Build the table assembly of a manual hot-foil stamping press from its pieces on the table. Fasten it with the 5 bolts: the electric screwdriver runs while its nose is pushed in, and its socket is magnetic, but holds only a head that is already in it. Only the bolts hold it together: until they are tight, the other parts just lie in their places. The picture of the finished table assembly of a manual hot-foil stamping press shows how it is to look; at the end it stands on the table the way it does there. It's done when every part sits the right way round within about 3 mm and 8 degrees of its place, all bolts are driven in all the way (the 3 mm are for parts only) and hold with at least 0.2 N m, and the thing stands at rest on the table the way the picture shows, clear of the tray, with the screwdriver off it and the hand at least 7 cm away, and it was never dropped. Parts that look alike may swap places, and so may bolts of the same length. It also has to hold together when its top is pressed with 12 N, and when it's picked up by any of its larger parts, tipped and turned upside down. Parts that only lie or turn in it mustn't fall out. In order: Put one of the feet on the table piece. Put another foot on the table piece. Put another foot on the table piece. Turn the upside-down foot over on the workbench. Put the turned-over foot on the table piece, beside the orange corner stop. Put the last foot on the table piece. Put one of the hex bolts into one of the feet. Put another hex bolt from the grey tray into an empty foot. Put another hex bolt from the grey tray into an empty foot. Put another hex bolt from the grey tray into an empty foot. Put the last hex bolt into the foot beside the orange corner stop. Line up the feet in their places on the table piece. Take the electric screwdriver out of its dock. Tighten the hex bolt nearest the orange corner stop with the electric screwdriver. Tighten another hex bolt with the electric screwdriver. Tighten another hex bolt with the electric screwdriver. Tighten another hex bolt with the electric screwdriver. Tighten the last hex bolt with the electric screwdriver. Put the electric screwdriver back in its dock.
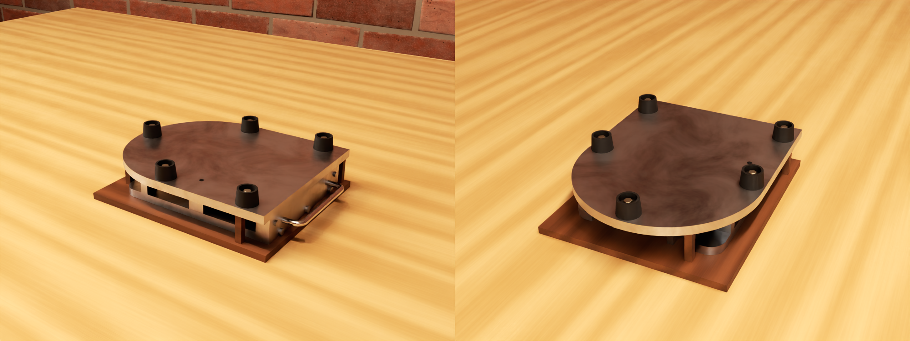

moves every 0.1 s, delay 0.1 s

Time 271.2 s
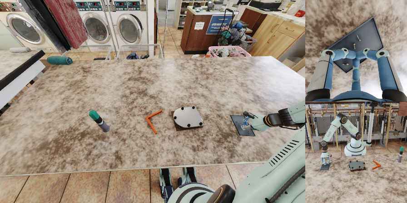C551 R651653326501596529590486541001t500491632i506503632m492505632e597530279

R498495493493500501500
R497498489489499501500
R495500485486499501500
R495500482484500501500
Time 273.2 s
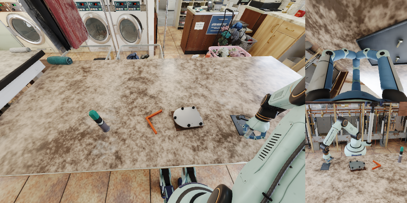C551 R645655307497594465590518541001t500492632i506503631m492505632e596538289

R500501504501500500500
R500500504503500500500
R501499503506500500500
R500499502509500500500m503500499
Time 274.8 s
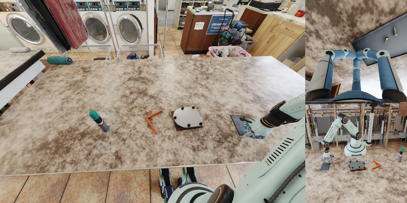C551 R645656310499600494590504543001t500492631i507504632m493506632e594531282

Rt500501500m501499500
Ri498499498m500499500
hold
Rt500500501i499500498
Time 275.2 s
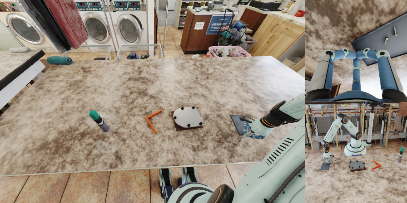C551 R645656310499600494590504543001t500492632i507504633m493506632e594531282

R499500501t501500500i500500499
Rt500499500i501500500m499501500
Ri502501501m499500500
Rt500495500i505503500m496502500
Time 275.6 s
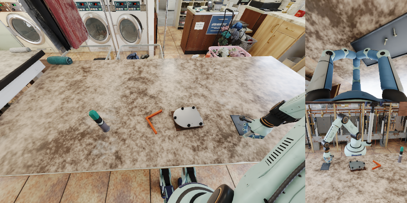C551 R645656310499600494590504543002t500491632i508504632m492506632e594531282

Ri505503500
hold
Rt500498501m498500501
hold
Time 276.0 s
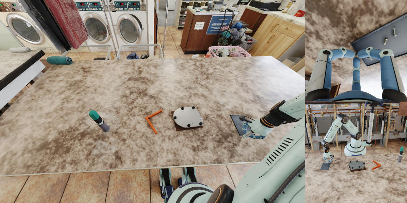C551 R645656310499600494590504543012t500486633i512507632m488507633e594531282

hold
R500501500
hold
R501502500
hold
R500502500
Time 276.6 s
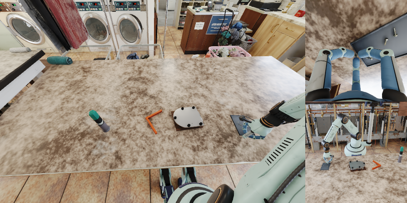C551 R645656310499600494590504543012t500486633i512507632m488507633e595531282

hold
hold
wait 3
Rt500505500i496498501m505497500
hold
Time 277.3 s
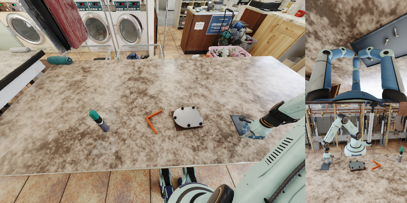C551 R645657310499600494590504543011t500487633i512507633m489506633e595531282

Rt500505500i496498500
Rt500505499i495497499
Rt500500499i495497499m500500499
Rt500501499i499499499m502499498
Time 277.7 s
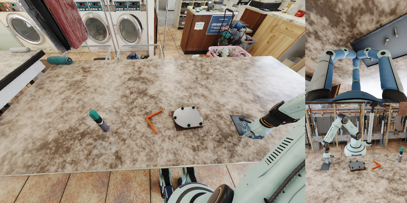C551 R645657310499600494590504543002t500491633i508504633m491505634e595531282

Rt500503498i497498497m506497496
Ri498499497
Rm504497498
hold
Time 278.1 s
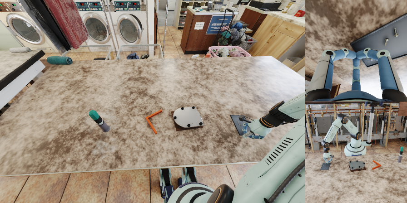C551 R645657310499600494590504543000t500492632i507504632m493504632e595531282

Ri497499498
hold
hold
Ri498499499
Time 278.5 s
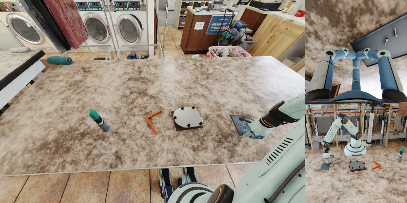C551 R645656310499600494590504543000t500492632i507504632m493504632e595531282

hold
hold
hold
hold
hold
hold
hold
hold
hold
hold
hold
hold
hold
hold
Rt500503498
Rm502497498
Ri498499500
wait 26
R500501500
R501498500
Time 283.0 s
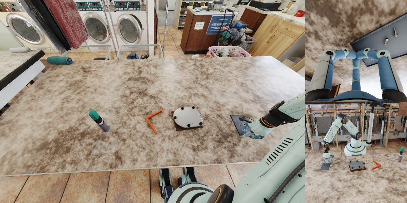C551 R645656310499600494590504543000t500492632i507504632m493504632e595531282

R501493499
R498487500
R493483501
R487477503500499500500
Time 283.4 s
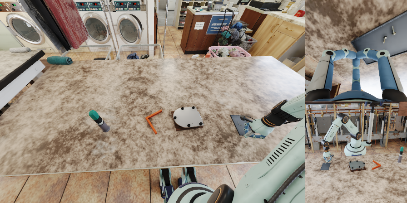C551 R645653310499600494590504543000t500492632i507504632m493504632e592528281

R481473504
R474477505500496500500
R468486507500493501500
R462493509501490501500
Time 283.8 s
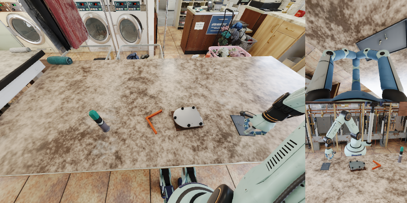C551 R635643312500600494588503548000t500492632i507504632m493504632e582522277

R458497510501488501500
R455499510501486501500
R454500510501486501500
R454500511501486501500
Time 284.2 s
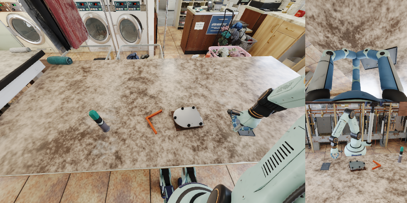C551 R617641316500600496578503563000t500492632i507504632m493504632e572517275

R455500512501487501500
R455500511501487501500
R455499510501487501500
R457499510501487501500
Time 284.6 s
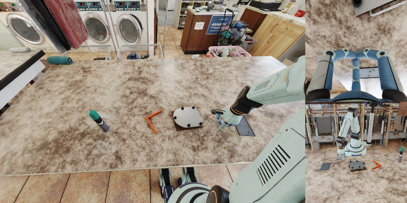C551 R598641321501600497564502577000t500492632i507504632m493504632e564515273

R461500509501488501500i499499499
R468501507501491501500
R475501505501493501500
R482500503501495501500
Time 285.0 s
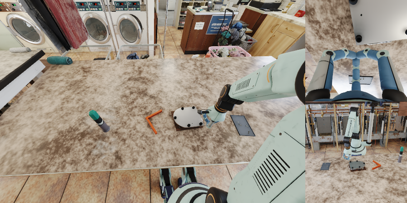C551 R582641325501600498551501586000t500492632i507504632m493504632e559514272

R487500502501496501500
R492500502
R496500501500499501500
hold
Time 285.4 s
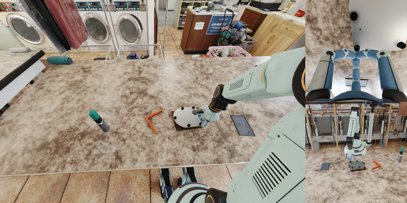C551 R577641326500600499546501589000t500492632i507504632m493504632e558514272

hold
hold
hold
hold
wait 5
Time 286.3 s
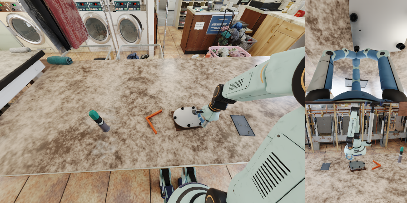C551 R577641326499600499546501589000t500492632i507504632m493504632e558514272

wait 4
R500501500
R500503500
R500505500
R500505501
R501505501
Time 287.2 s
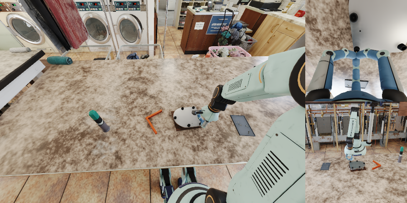C551 R577643326499600499546501589000t500492632i507504632m493504632e559514273

R500504501
R500503500
hold
R500501500
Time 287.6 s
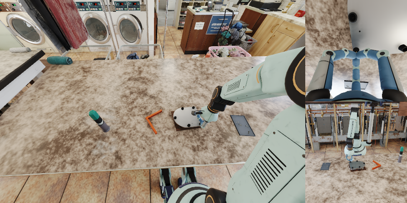C551 R577644326499600499546501589000t500492632i507504632m493504632e559515274

hold
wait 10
Rt500502498m502497499
R500501499i500499500
Ri501500500m501498499
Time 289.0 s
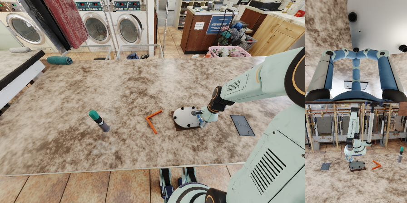C551 R577645326499600499546501589000t500492632i507504632m493504633e559515274

R500501500
R500501500t500502499
R500501500i499500500m501498499
R500500500m502499498
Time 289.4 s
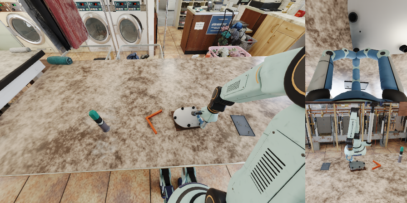C551 R577645326499600499546501589000t500492632i508504632m493504632e559515274

Ri498500499
hold
hold
hold
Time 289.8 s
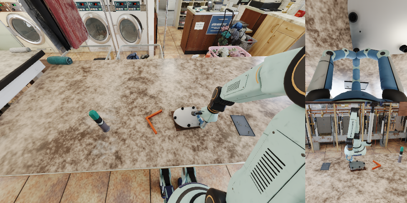C551 R577645326499600499546501589000t500492632i507504632m493504632e559515274

hold
Ri499499500
hold
R500499500
R500498500
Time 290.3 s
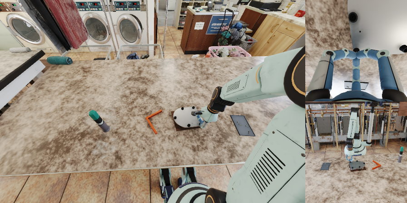C551 R577645326499600499546501589000t500492632i508504632m493504632e559515274

R500498500i499500500
hold
hold
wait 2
Rm502498499
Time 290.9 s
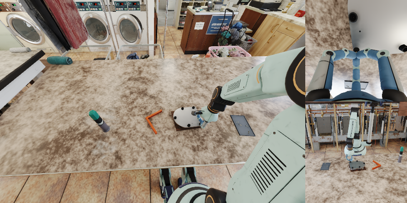C551 R577644326499600499546501589000t500492632i507504632m493504632e559515274

hold
hold
Rm502498498
hold
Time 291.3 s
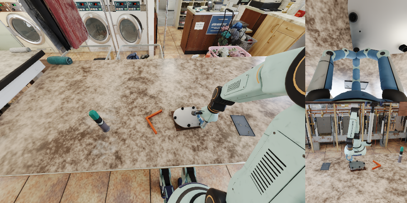C551 R577644326499600499546501589000t500492632i508504633m494504633e559515274

hold
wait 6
R500501500
hold
R500501500
